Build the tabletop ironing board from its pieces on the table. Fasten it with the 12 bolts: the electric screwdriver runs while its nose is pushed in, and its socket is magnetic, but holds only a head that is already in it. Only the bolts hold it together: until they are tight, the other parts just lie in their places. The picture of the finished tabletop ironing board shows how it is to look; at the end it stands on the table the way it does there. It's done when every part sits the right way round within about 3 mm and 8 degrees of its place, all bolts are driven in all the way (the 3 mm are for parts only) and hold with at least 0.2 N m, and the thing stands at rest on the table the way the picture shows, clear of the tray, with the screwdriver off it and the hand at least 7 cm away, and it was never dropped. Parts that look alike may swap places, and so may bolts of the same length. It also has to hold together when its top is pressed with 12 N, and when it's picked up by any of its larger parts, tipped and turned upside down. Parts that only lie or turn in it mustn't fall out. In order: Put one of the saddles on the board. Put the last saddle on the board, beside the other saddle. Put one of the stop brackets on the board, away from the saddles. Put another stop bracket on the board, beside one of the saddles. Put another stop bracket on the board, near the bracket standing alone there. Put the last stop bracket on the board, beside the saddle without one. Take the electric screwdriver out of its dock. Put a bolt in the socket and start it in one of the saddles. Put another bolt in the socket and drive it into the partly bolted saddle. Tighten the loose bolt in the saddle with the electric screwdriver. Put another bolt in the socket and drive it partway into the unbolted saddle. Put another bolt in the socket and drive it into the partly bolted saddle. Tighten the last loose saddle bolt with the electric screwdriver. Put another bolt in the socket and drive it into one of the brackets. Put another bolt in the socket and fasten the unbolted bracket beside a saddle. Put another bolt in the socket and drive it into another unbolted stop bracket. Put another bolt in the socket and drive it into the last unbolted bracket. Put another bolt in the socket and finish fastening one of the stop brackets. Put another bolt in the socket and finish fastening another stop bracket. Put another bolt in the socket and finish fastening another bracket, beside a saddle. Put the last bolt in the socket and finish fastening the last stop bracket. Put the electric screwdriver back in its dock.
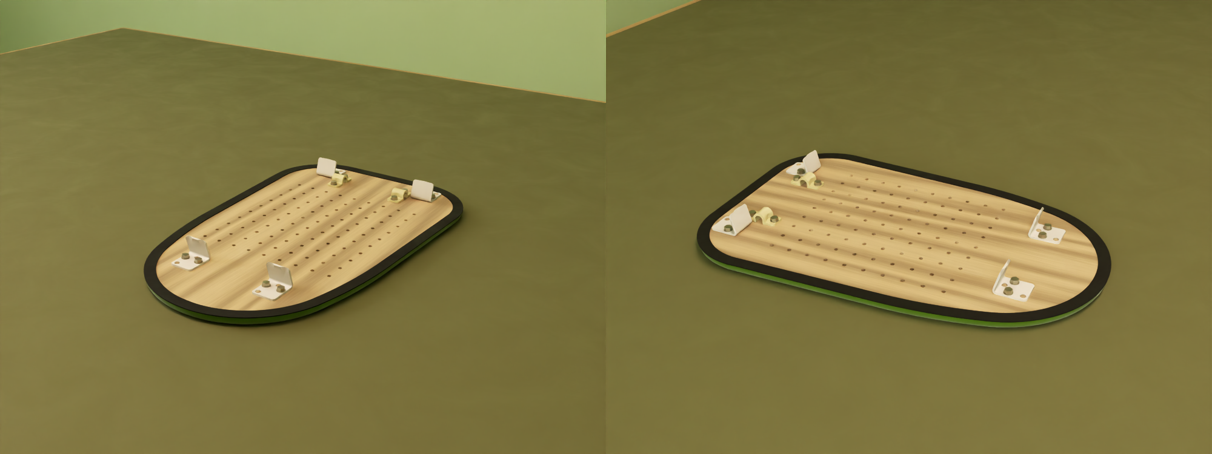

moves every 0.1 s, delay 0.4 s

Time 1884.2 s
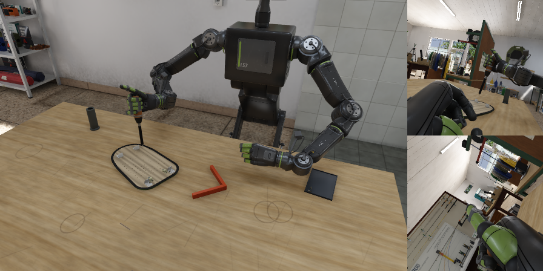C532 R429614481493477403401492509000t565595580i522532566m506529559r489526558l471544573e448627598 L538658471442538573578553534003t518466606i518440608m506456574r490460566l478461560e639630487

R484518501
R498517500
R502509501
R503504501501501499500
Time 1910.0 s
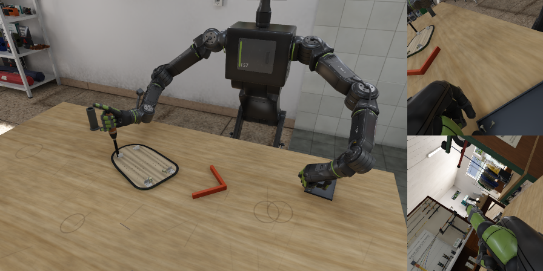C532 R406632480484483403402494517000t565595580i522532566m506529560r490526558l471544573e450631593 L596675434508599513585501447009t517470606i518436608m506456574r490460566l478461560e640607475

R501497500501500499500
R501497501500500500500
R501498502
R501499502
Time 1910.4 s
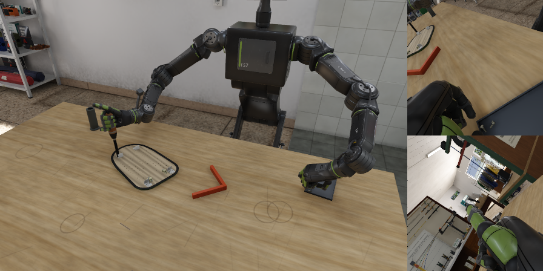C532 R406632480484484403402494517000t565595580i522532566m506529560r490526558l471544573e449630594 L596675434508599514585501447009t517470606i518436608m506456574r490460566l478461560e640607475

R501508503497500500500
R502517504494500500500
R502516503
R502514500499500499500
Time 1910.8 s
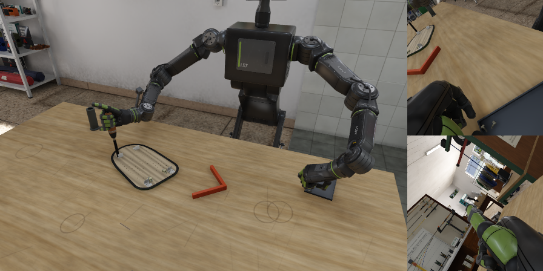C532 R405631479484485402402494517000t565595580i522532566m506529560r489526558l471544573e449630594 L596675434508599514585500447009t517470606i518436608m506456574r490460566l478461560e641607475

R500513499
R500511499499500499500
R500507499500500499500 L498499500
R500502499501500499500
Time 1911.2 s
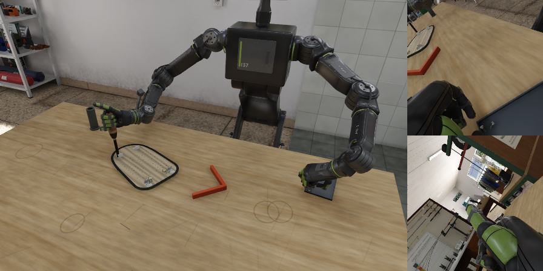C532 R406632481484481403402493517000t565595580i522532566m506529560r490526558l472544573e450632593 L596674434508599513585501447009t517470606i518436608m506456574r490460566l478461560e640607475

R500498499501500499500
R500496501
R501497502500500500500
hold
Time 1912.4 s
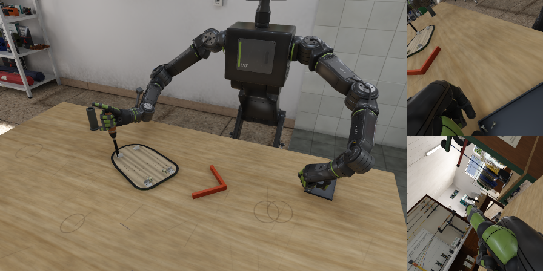C532 R405631480484485402402494517000t565595580i522532566m506529560r489526558l471544573e450630594 L595675434508599513585500447009t517470606i518436608m506456574r490460566l478461560e641607475

hold
hold
hold
hold
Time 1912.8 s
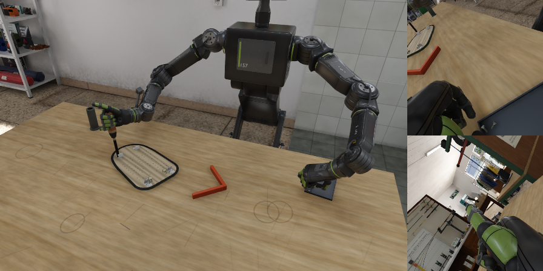C532 R405631480484485403402494517000t565595580i522532566m506529560r489526558l471544573e450630594 L595675434508599514585500447009t517470606i518436608m506456574r490460566l478461560e641607475

hold
hold
hold
hold
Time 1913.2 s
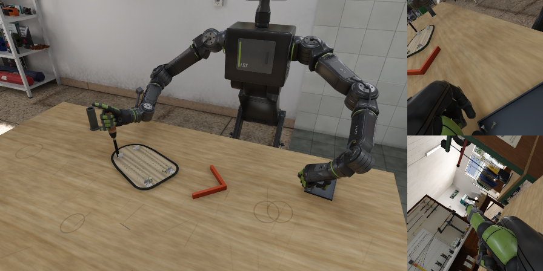C532 R405631480484485403402494517000t565595580i522532566m506529560r489526558l471544573e450630594 L595675434508599514585500447009t517470606i518436608m506456574r490460566l478461560e641607475

hold
hold
hold
hold
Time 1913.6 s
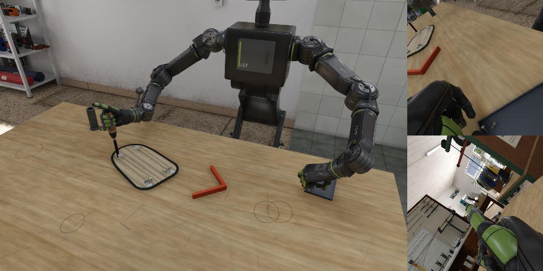C532 R405631480484485403402494517000t565595580i522532566m506529560r489526558l471544573e450630594 L595675434508599514585500447009t517470606i518436608m506456574r490460566l478461560e641607475

hold
hold
hold
hold
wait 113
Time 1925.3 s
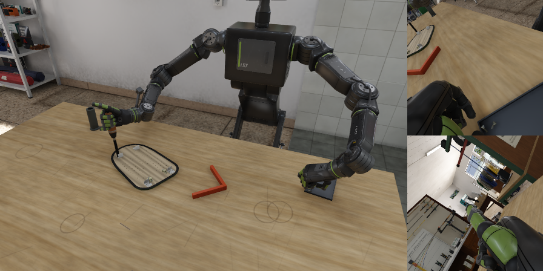C532 R405631480484485402402494517000t565595580i522532566m506529560r489526558l471544573e450630594 L595675434508599514585500447009t517470606i518436608m506456574r490460566l478461560e641607475

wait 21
R500498503499500500500 L502502503
R499497508496500499500 L505509507499499500500
R499497513494500499500 L506514508499498500500
R500497515493501500500 L504513506
R500498515492501500500 L502510503
R501498514492500499500 L501506501
R501499514492500499500 L502503502
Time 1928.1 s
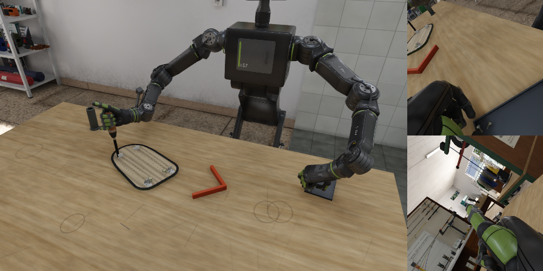C532 R405631482484479403402496517000t565595580i522532566m506529560r489526558l471544573e450631596 L597678436508599513586500448009t517470606i518436608m506456574r490460566l478461560e643608477

R500499514492500500500 L504501503
R499499515492501499500 L507501503
R499499515492501499500 L509501502
R500497513493500500500 L509500501
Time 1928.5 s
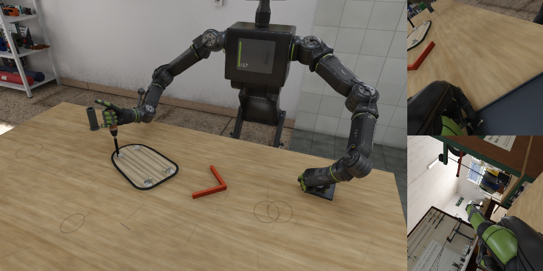C532 R405630488483468407402498519000t565595580i522532566m506529560r489526558l471544573e451632598 L597682437508599513586500448009t517470606i518436608m506456574r490460566l478461560e643610477

R499495508496500500500 L508500500
R499490505498501500500e496495501 L506496500
R500483502 L503488499
R500478501 L499483496
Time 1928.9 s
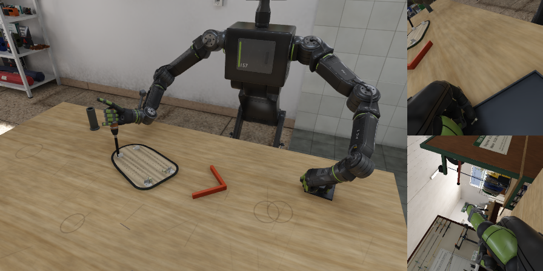C532 R405629494483458411402500519000t565595580i522532566m506529560r489526558l471544573e452633601 L601683437508599513586500448009t517470606i518436608m506456574r490460566l478461560e645610478

R501478500 L495482492
R502484499 L494487492
L497493495
hold
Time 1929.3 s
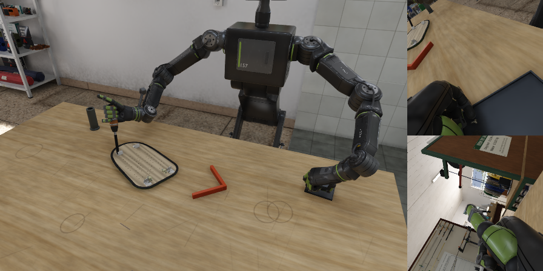C532 R405624495482456412402501520000t565595580i522532566m506529560r489526558l471544573e451631602 L602679436508599513586500448009t517470606i518436608m506456574r490460566l478461560e646608478

R501498501
hold
hold
hold
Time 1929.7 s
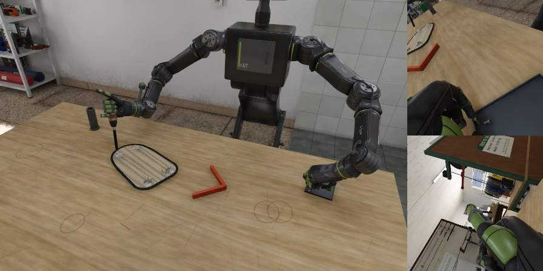C532 R405620495482456412402501520000t565595580i522532566m506529560r489526558l471544573e450630602 L600676433508599513586500448009t517470606i518436608m506456574r490460566l478461560e643607476

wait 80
L500500502500502500500t500499500i500501500
L499503504500508500500t500496498i500504498m500500499r500499499l501500499
L497506505500513500500t501491497i502508497m500500497r500500497l501500497
L495507506500516500500t501486494i502513494m500500497r500500497
L494508506500515500500i502511495m500500497r500500497l501500497
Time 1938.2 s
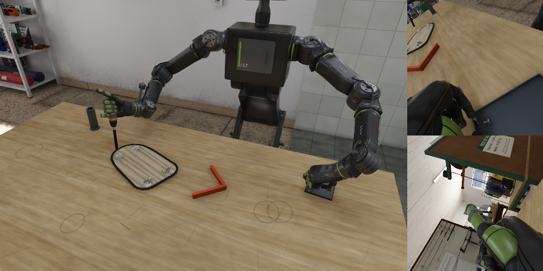C532 R405620495482456412402501520000t565595580i522532566m506529560r489526558l471544573e450630602 L600676434508599513585500447009t517470606i518436608m506456574r490460566l478461560e643607476

L496511505500511500500t501489495i502510495m500500497r500500497l501500498
L499512503500507500500t501491496i501509496m500500497r500500497l500500498
L501509501t501491496i501508497m500500497r500500497l500500498
L502505502t501491496i499508497m500500497r500499497l500500498
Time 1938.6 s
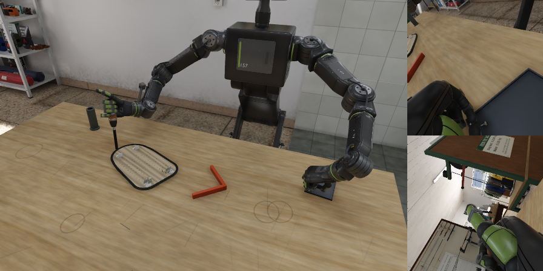C532 R405620495482456412402501520000t565595580i522532566m506529560r489526558l471544573e450630602 L598679436510599511572500431000t518459602i519446604m506457571r490460563l479461557e636609475

L504502503t499505503i495495504m500500506r500500504l500500504
L505500504m500500506
L506499506m500500506
L506500506r500500502l500500502
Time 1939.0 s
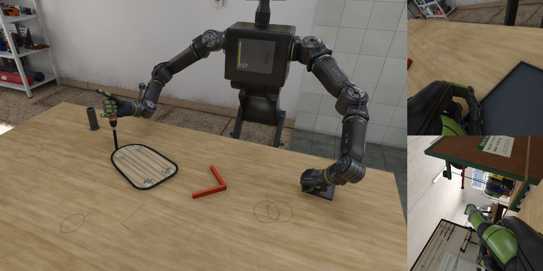C532 R405620495482456412402501520000t565595580i522532566m506529560r489526558l471544573e450630602 L598683436511599510568500426000t518458604i523448604m506456567r490460559l479461554e633611474

L505500506i498496502r500500502
L506500506m500500501
L506500507
L506499507i499497502
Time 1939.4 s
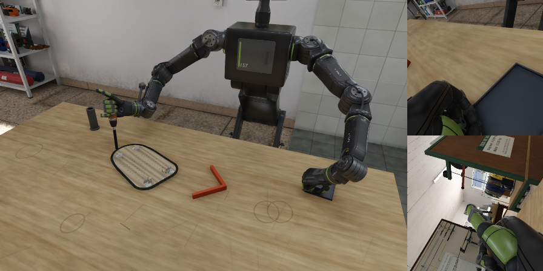C532 R405620495482456412402501520000t565595580i522532566m506529560r489526558l471544573e450630602 L600683438511599510568500426000t518462606i519446607m506457573r490460564l479461559e636610475

L506498506
L504495505500501500500
L500489502500505500500
L497486500500512500500t500503500i500498499
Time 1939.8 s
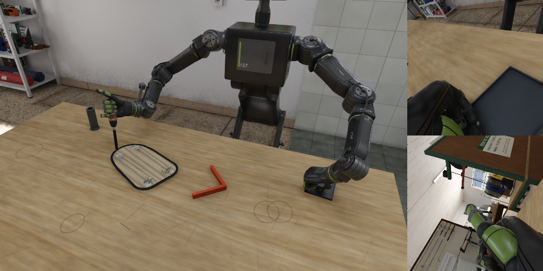C532 R405620495482456412402501520000t565595580i522532566m506529560r489526558l471544573e450630602 L602683440511599510568500427000t518463606i518443608m506457574r490460566l479461559e641610476

L495488499500521500500i500499499
L494492500500526500500t500503500i500498499
L495494500500522500500
L498496501500515500500
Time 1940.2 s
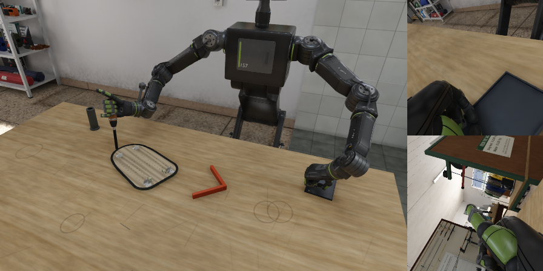C532 R405620495482456412402501520000t565595580i522532566m506529560r489526558l471544573e450630602 L603680441512599509561500421000t518463606i518441609m506457574r490460566l479461559e641608476

L500498501
L500499501500502500500
hold
hold
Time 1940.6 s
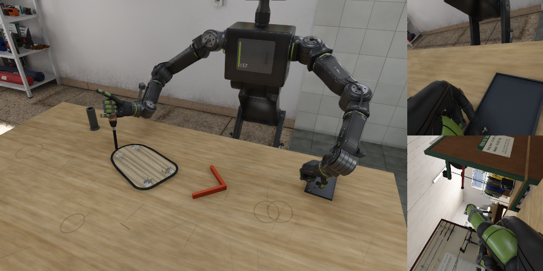C532 R405620495482456412402501520000t565595580i522532566m506529560r489526558l471544573e450630602 L601677440514599505534500406003t517466606i518440608m506457574r490460566l479461559e634607474

hold
hold
hold
hold
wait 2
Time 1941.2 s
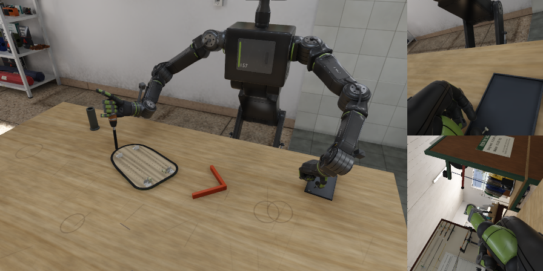C532 R405620495482456412402501520000t565595580i522532566m506529560r489526558l471544573e450630602 L600677441514599505532500405003t517466606i518440608m506457574r490460566l479461559e633607473

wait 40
L502500501
L503503500500498500500
L504506499500497500500
L503507499500497500500
L503507499500497500500
L502506500
L500505501
L500504502
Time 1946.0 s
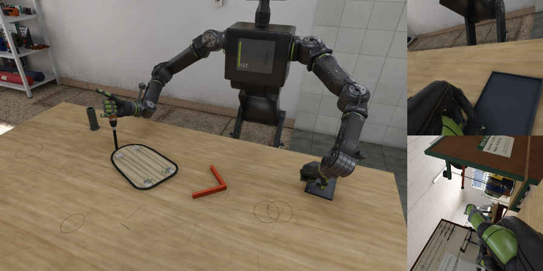C532 R405620495482456412402501520000t565595580i522532566m506529560r489526558l471544573e450630602 L601680440514599506535500407003t517466606i518440608m506457574r490460566l479461559e633608474

L501503502
L501502501
L501502500
hold
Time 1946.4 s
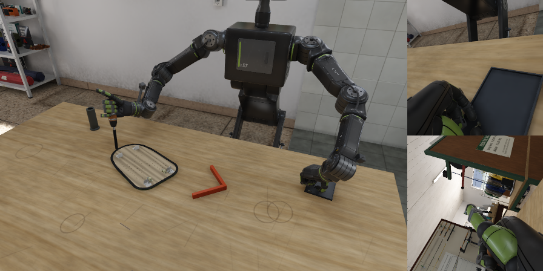C532 R405620495482456412402501520000t565595580i522532566m506529560r489526558l471544573e450630602 L602682440514599506537501407003t517466606i518440608m506457574r490460566l479461559e631610474

L500502501
hold
hold
Lt500501501
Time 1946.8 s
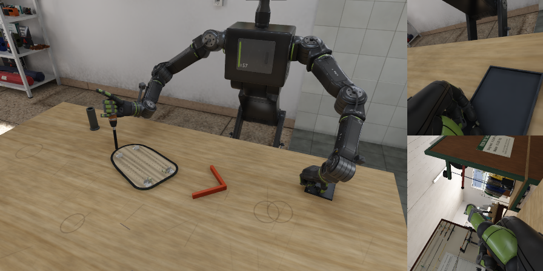C532 R405620495482456412402501520000t565595580i522532566m506529560r489526558l471544573e450630602 L602683440514599506537501407003t517466606i518440608m506457574r490460566l479461559e631610474

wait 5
Lt500498499i500502499m500500499r500499500
Lt500496498i500504498m500500497r500500497l501500497
hold
L501501501t500497499m500500497r500500497
Lt500498500i500501500m500500497r500500497l500500498
Li500501500m500500497l500500498
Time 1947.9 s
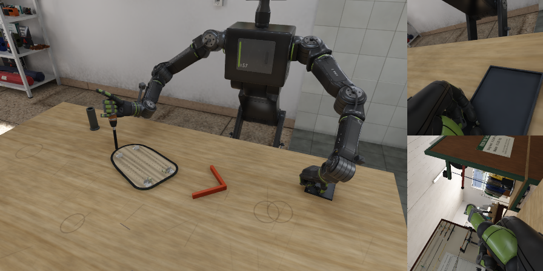C532 R405620495482456412402501520000t565595580i522532566m506529560r489526558l471544573e450630602 L602683440514599506537501407000t518464605i519442606m506457573r490460565l479461559e630610474

Li500501500m500500497r500500497l500499498
Lt500499500i500501500m500500497r500500497l501499498
Lt500498500i500501500m500500497l500499498
Lm500500497r500499498l500499498
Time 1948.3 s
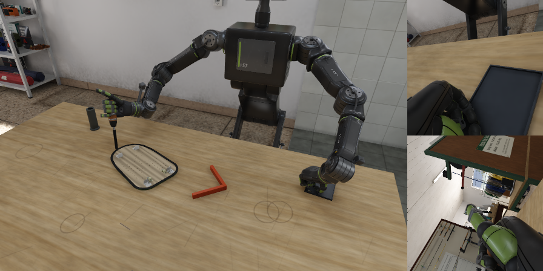C532 R405620495482456412402501520000t565595580i522532566m506529560r489526558l471544573e450630602 L601684440514599506537501407000t518461604i519444605m507457569r490460561l479461555e631610474

Li500501500m500500497
Li500502500m500499498l500499499
Lr499499499l500499499
Lt500498500m500499499
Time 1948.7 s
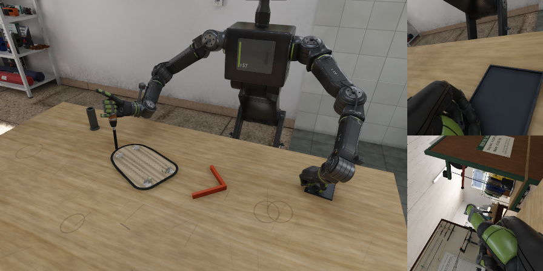C532 R405620495482456412402501520000t565595580i522532566m506529560r489526558l471544573e450630602 L601684440514599506537500407000t518460604i519445605m507457565r490460558l479459553e631610474

Lr500499499
Lr500498499
Li500502500
hold
